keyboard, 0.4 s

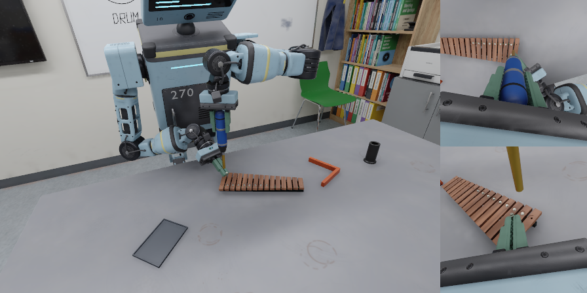R -18 527 732, 53 53 -66, -78 0 -62, 2. L -18 322 698, 0 100 0, -96 0 28, 34. Base. Camera 585, -3 49 87, 100 7 0

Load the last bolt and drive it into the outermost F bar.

R> a42 r26 w11 k15 l12 x2 L> a31 r20 w19 x14
